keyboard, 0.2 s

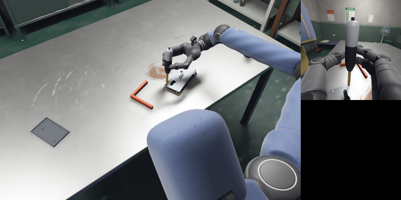R 87 829 941, -79 6 -61, -61 0 80, 26, tips 0 -26 176, 15 23 178, -15 23 177. Base. Camera 997, 0 76 65, 100 0 0

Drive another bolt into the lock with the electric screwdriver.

> a2 w1 x15
